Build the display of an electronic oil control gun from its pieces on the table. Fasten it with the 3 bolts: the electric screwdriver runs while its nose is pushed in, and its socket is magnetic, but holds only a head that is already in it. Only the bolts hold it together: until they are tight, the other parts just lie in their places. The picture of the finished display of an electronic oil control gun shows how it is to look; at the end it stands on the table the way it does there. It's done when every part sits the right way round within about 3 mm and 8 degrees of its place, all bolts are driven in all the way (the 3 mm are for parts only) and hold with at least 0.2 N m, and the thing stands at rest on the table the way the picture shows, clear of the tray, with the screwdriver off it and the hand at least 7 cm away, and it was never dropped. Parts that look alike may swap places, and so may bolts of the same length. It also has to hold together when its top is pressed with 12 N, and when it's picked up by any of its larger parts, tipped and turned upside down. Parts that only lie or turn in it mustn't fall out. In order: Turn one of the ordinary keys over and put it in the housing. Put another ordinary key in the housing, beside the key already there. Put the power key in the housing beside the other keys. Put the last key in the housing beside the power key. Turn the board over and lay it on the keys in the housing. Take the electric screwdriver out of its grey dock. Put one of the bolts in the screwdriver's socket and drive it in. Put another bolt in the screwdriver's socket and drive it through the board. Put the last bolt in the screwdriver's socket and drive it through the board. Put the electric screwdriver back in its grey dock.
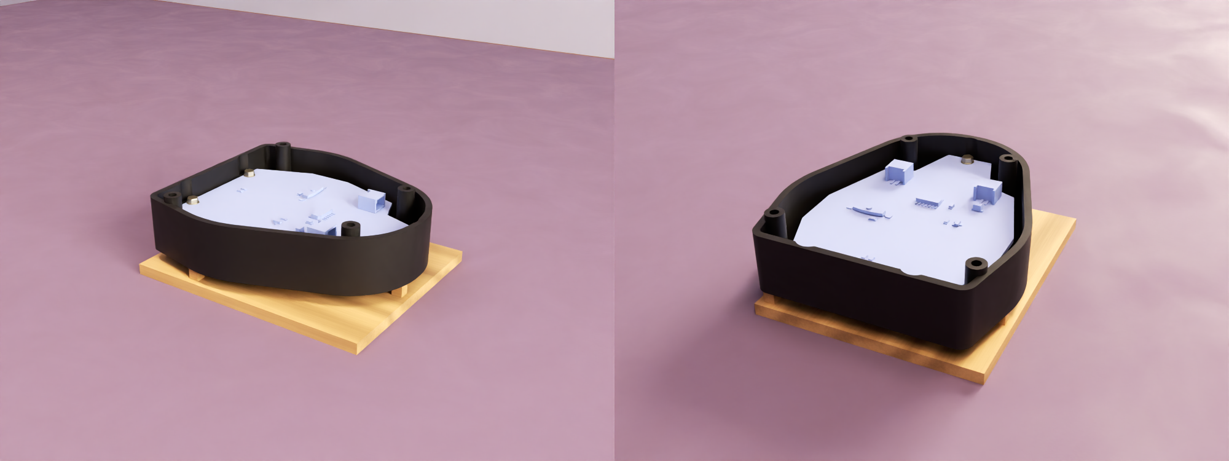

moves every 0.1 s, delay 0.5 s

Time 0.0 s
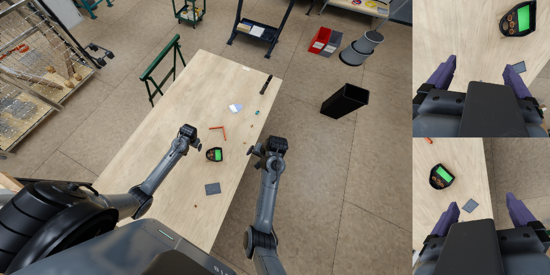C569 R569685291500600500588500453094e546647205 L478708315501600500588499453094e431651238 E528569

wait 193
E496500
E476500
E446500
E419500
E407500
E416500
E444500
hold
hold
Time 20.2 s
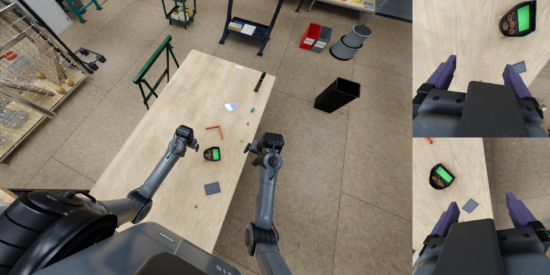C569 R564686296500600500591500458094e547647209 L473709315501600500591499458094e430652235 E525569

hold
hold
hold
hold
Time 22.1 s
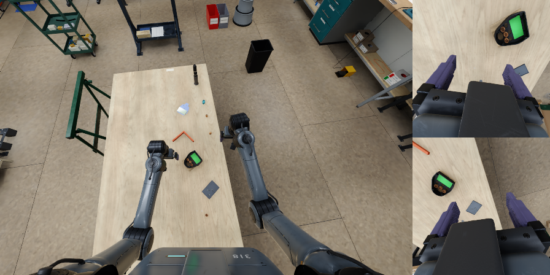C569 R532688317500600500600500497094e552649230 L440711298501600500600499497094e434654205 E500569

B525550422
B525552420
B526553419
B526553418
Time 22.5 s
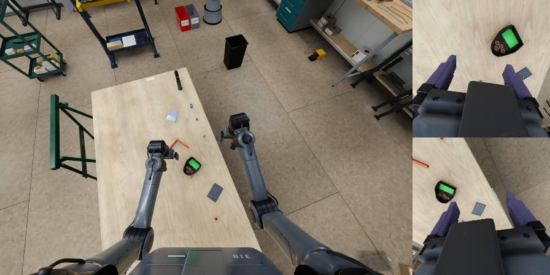C568 R533685320500600500600500496094e553647233 L441709302500600500600500496094e435651209 E500569

B526552419
B526552419
B525551421
B524549424
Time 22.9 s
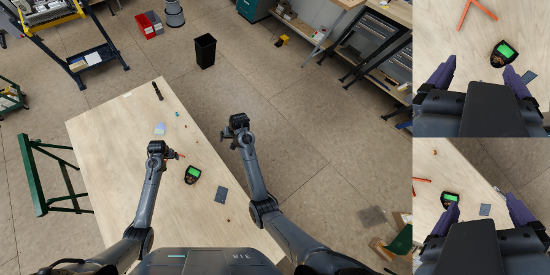C569 R534687317500600500600500497094e555649231 L443711298500600500600500497094e438653205 E500569

B523548427
B522546430
B520542435
B518539440
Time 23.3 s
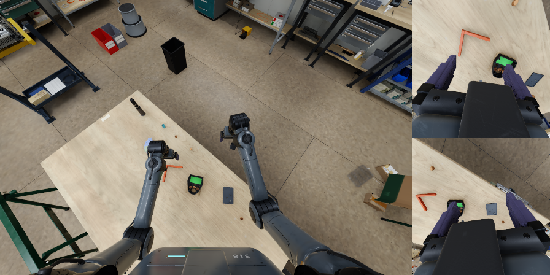C569 R533686319500600500600500496094e553647232 L442709301500600500600500496094e435651208 E500569

B517536445
B515532451
B512528457
B510523464
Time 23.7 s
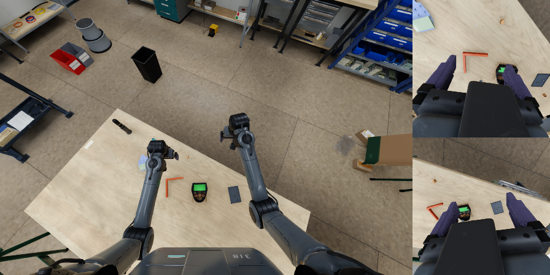C569 R532687312500600500600500496094e552649225 L441710294500600500600500497094e435653201 E500569

B508518472
B506514479
B504510486
B502504494
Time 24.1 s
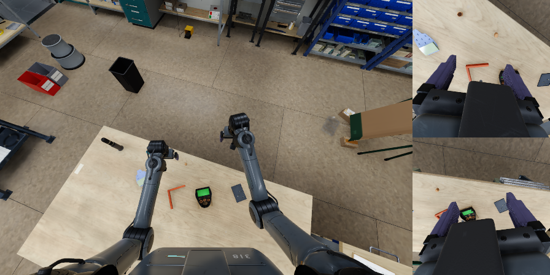C569 R534685317500600500600500497094e553647230 L442708298500600500600500497094e436651206 E500569

hold
hold
hold
hold
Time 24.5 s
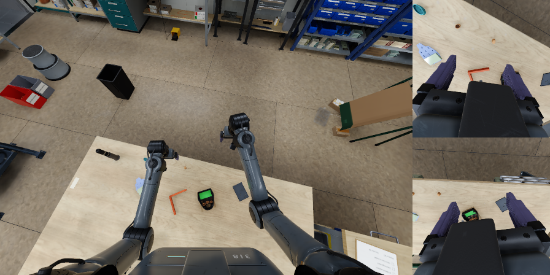C569 R538686317500600500600500499094e558648230 L447710297501600500600499499094e441652206 E500569

hold
hold
hold
hold
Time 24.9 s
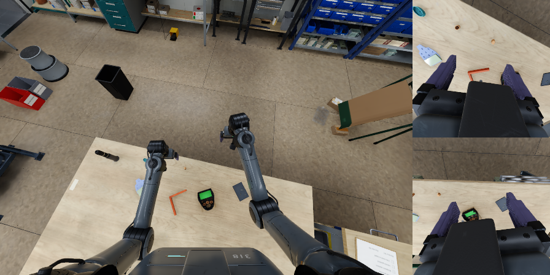C569 R529685319501600500600499500094e550646232 L438708298501600500600499500094e433650208 E500569

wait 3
R500502500 L500502500
R500508500e500508500 L500508500e500508500
R500515500e500516500 L500515500e500516500
R500520499e500522500 L500520499e500522500
R500524500e500526500 L500524500e500526500
R500529500e500530500 L500529500e500530500
R500532500e500535501 L500531500e500535500
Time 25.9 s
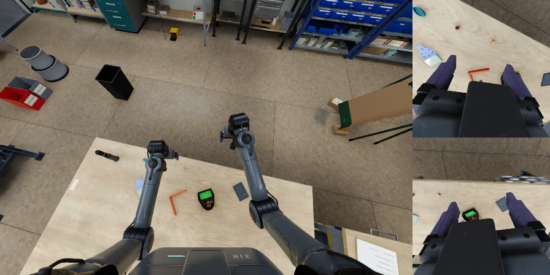C569 R529685319500600500600500500094e550646232 L438709298501600500600499500094e433650208 E500569

R500532500e500539501 L500532500e499540500
R500531500e499543502 L500532500e499543500
R500529501e499545503 L500529500e499546499
R500526501e499545504 L500525500e499546499
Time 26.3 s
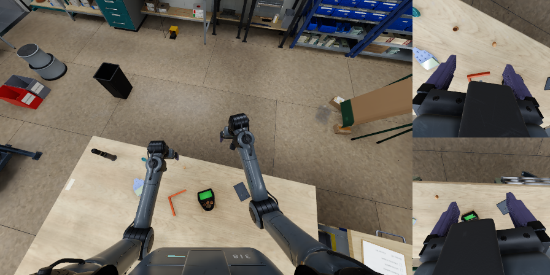C569 R535686318500600500600500500094e556647231 L444710296501600500600499500094e440651206 E500569

R500521500e499543504 L500521500e499544499
R500514500e499538504 L500515500e499539499
R500507500e499529504 L500508500e499530499
Re499519503 Le498520500
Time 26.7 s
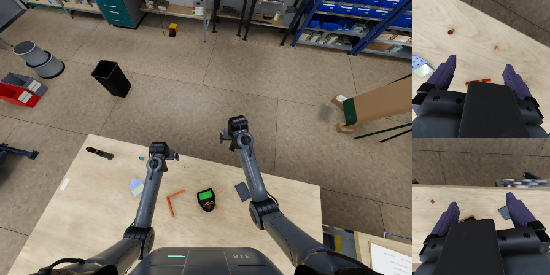C569 R536693314501600500600499499094e556648226 L444717293500600500600500500094e439652203 E500569

hold
hold
hold
hold
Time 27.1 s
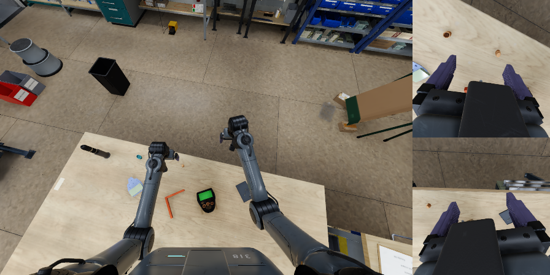C569 R533689316500600500600500499094e554646229 L441713295501600500600499500094e437650205 E500569

hold
hold
hold
hold
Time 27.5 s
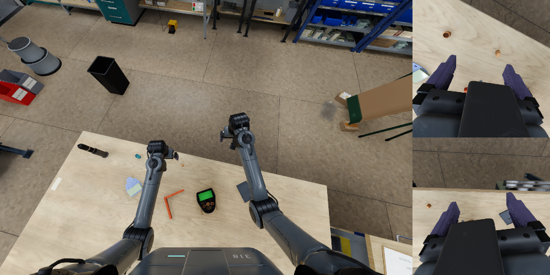C568 R535684322500600500600500499094e556645235 L444707301501600500600499499094e438650210 E500569

L500500500
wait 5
L502502500
L506505499500502500500
L513510497500504500460
L521517495500506500460
L525522495500507500460
L527523495500508500460
L523519496500507500460
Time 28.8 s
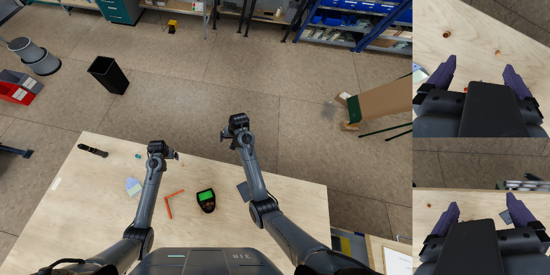C568 R535684321500600500600500499094e556645235 L444708301501600500600499499094e438650210 E500569

L515513497500505500462
L508506498
L503502499
hold
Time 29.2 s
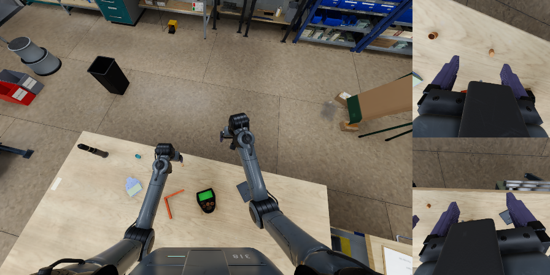C568 R535684321501600500600499499094e556645235 L452715299500600500600500491076e439650210 E500569

hold
hold
hold
hold
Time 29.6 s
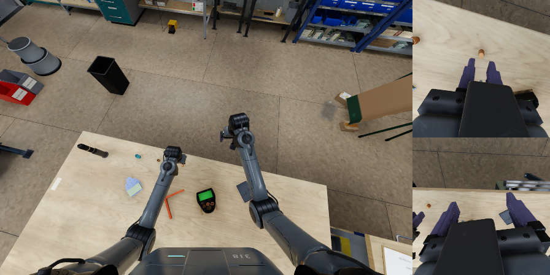C568 R535684321501600500600499499094e556645235 L460721297500600500599500483023e440650211 E500569

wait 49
L500501500501500500500
L500502500503500500500
L499504499507499499500
L499506498511498499500
L499508497514498499500
L500508497516498498500
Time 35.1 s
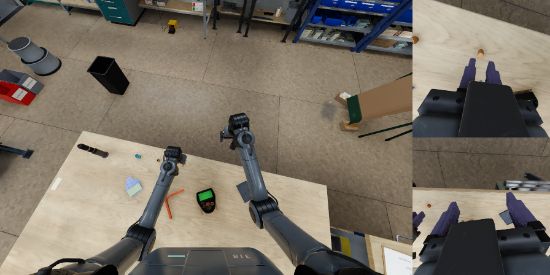C568 R535684321500600500600500499094e556645235 L460721297500600500599500483024e440650211 E500569

L500508497517498498500e490496471
L499508496517498498500
L499507496517498498500
L500507497517498497500
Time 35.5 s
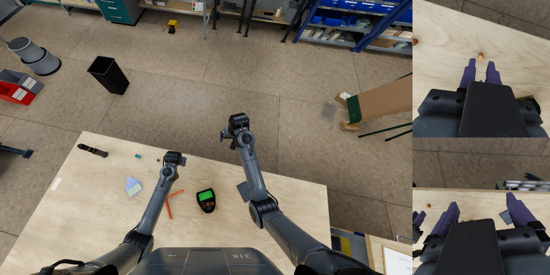C568 R535684321500600500600500499094e556645235 L460723297501599513599501485024e438650205 E500569

L500507497516498498500
L499507498515499498500
L500508500511499498500
L500509503507499499500
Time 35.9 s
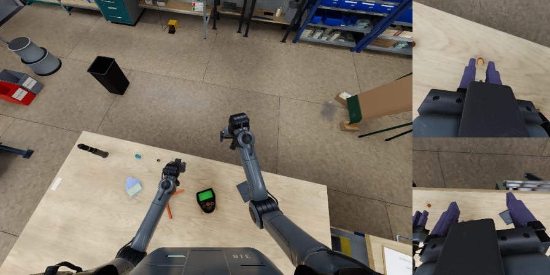C568 R535684321500600500600500499094e556645235 L459727296504593537599501489024e435648194 E500569

L501509507
L501509508
L501508507
L500506504
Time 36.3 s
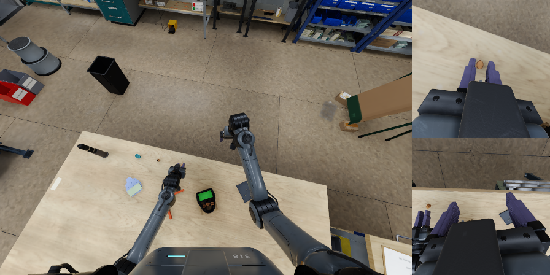C568 R535684321500600500600500499094e556645235 L459730294506582558600500491024e433646185 E500569

L500503502
hold
hold
L500500500500500500484
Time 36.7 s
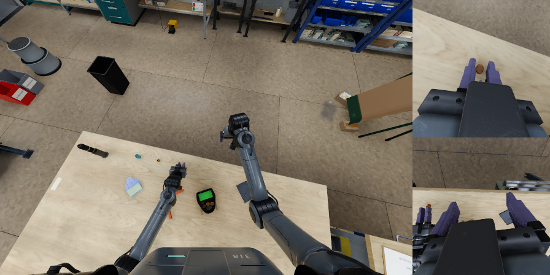C568 R535684321501600500600499499094e556645235 L460734297506579561600499492024e434647187 E500569

hold
hold
hold
hold
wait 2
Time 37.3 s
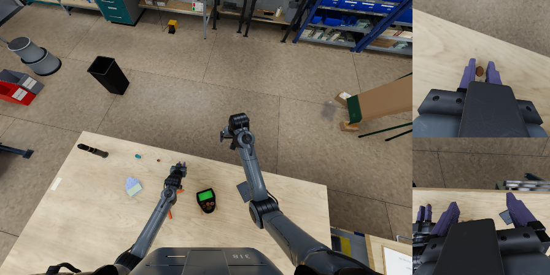C568 R535684321501600500600499499094e556645235 L460735298506579561600499492024e434647189 E500569

L500497500
L500491500
L499484500
L499478500
L500474500
L501475500
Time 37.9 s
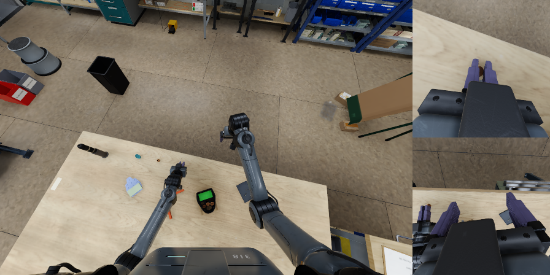C568 R535684321500600500600500499094e556645235 L460735298506579561600499492013e434647189 E500569

L501481501
L500488501
hold
L500499499
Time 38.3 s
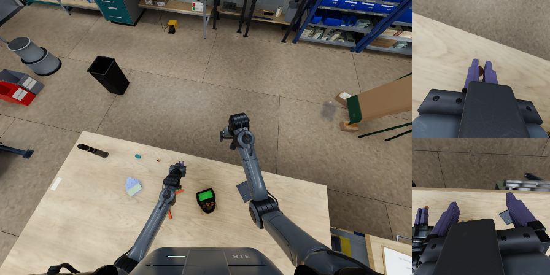C568 R535684321500600500600500499094e556645235 L459728298506579561600499492013e433646186 E500569

hold
hold
hold
hold
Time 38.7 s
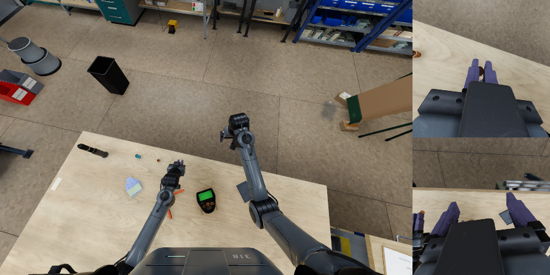C568 R535684321500600500600500499094e556645235 L460720298506579561600499491013e432645184 E500569

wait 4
R499501499501500500500 L500499500501500499500
R497501497504501500500 L500498499502499497500
R492503494508502500460 L501497496505498494500
R487504490513503501460 L502496495508498490500
R482505486517503502460 L503494492510498486500
R477506482520503503500 L503492491512498482500
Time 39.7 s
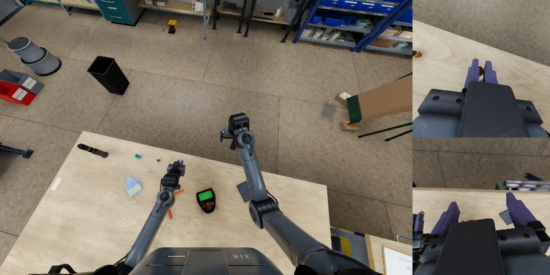C568 R535684321501600500600499499094e556645235 L460719298506579561600499492013e432645183 E500569

R474506479520501505500 L504491490513498479500
R473506478518498507460 L505490489512500478500
R473505478516496508460 L505489489510501477500
R474505478513494509472 L503489489509502476500
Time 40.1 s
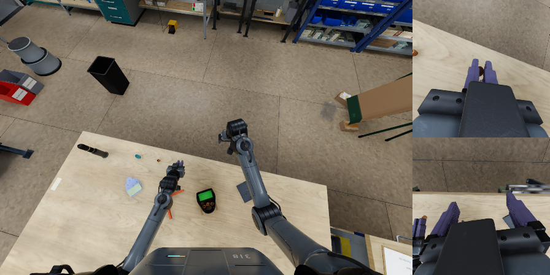C568 R532685319500599512600500496094e559648227 L460718297511574567599491494013e431644179 E500569

R474505478510492510500 L504490489508504476500
R473506478508491511500e508498476 L503491489507505477500
R473506478506490512500 L503490490506506476500
R475505478503489513500 L504490489505507476500
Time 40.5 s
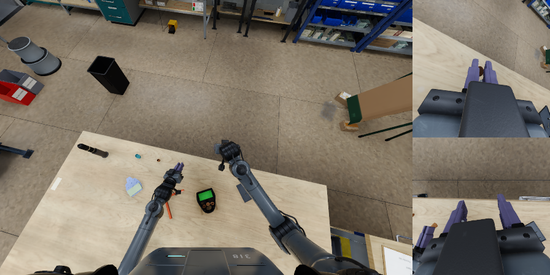C568 R521688310495591540600508496055e576648215 L462714292529554579592463492013e427640172 E500569

R474504478501489514500 L504491488504508476500
R474505478499488515500e501498486 L503491489504509477500
R476505478498487517500 L503490490503510477500
R477505478496487518500 L503490490502510477500
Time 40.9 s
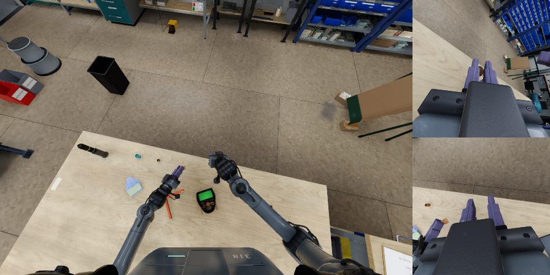C568 R509690301477582553597522509027e585646206 L463710287548531582573434482013e422639172 E500569

R477504477494488519500 L502491489502511477500
R478503478492488520500 L502491489502511478500
R479503480491488520500 L501491491501511479500
R481502480491488520500 L502492491501512480500
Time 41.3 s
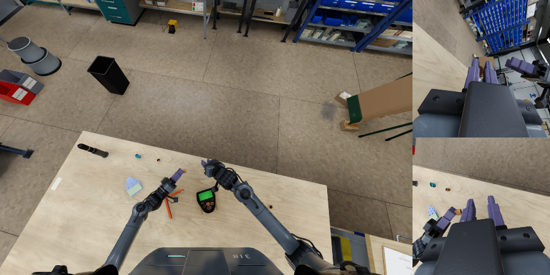C568 R497692291452573549588541525027e585646197 L465705282564505577541414471013e416640179 E500569

R482502482491489519500 L501493491501511483500
R484502487492492516500 L499494493501509486500
R485502491494494512500 L500495494501506490500
R488502494496496507500 L500497497501504494500
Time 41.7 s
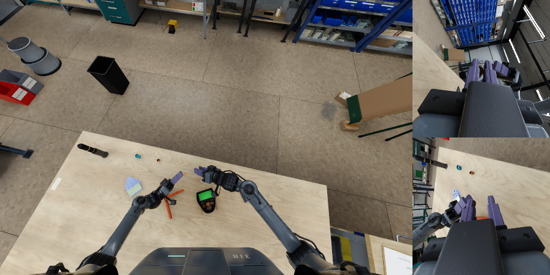C568 R487693280425558532566566535027e585646198 L466701277573479565504406465013e410643193 E500569

R491502498498498503500 L501499498500502497500
R494502500
R497501500 L500500499
hold
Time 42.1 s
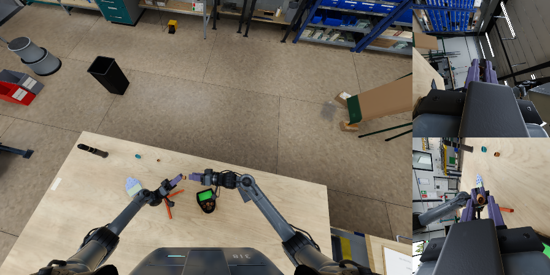C568 R478694272408537514539586533027e583647204 L466698273573458554474410466013e408644211 E500569

L500500500
hold
hold
hold
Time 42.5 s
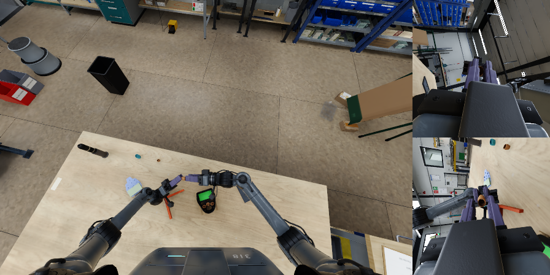C568 R474695271405531509532589531027e580648207 L466697273573454551467411467013e408644214 E500569

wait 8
R499500500
R498501501499500500500
R496501501
R494501501
R494502501
R495502500
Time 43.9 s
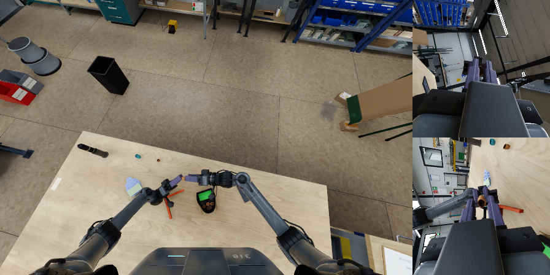C568 R474695271405531509532589531027e579648207 L466697272573454551467411467013e408644214 E500569

R496501500
R497500500499500500500
R499500500
hold
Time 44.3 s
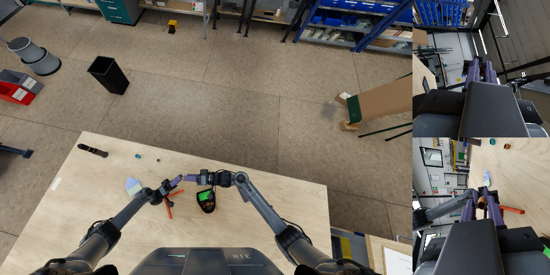C568 R472696271405531508532590531027e578648208 L466697272573454551467411467013e408644214 E500569

R500500500500500500483
R500500500
hold
hold
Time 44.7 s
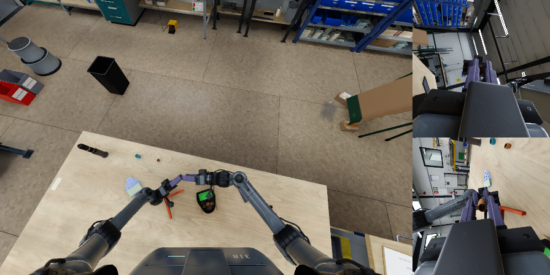C568 R470696271405531508532590530027e577648209 L466697272573454551467411467013e408644214 E500569

hold
hold
hold
hold
hold
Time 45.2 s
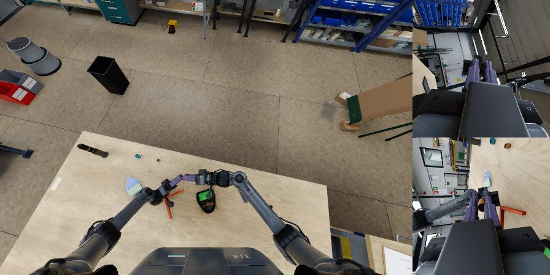C568 R470696271405531508532590530017e577648209 L466697272573454551467412467013e408644214 E500569

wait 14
L500500500500500500514
L500500500500500500508
hold
hold
R501500500
R502499500 L498501499
R505499500501500500500 L497502498501500501500
R507500498504499498500 L496503497502499503500
R509501496507498495500 L496504498503499505500
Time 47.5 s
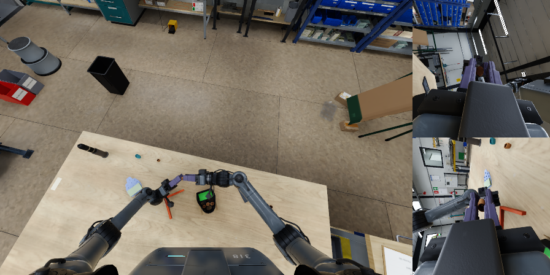C568 R470696271405531508532590530016e577648209 L466697272573454551467411467021e408644214 E500569

R510503494511497493500 L498505499505498509500
R511505493515495490500 L500504502507497513500
R510507492517494487500 L501504503508496516500
R509508492519494486500 L501504505508495518500
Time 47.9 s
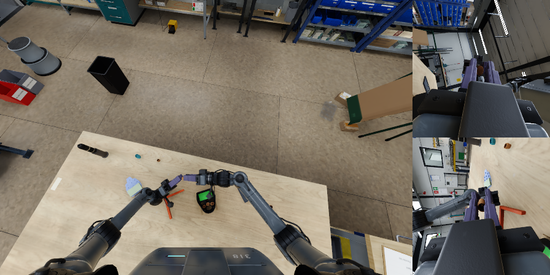C568 R471696271405531508532590530016e578648208 L465698272573454551468412466021e408644215 E500569

R509508491519494486500 L502504506507494518500
R511509491519493485500 L502504506506493518500
R511509492519492484500 L502504507505492518500
R511509491517492484500 L501505508503491518500
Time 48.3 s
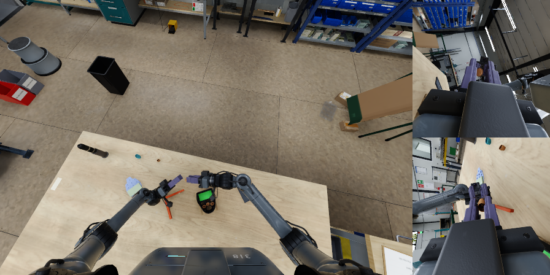C568 R476697269409540509540579546016e583647206 L465700272577460550481411459021e405643212 E500569

R511510490516492484500 L500505508501490518500
R512510489516491483500 L500505508499490518500
R513509490515491482500 L499505509497490519500
R513508490514491482500 L499506509495489519500e508492469
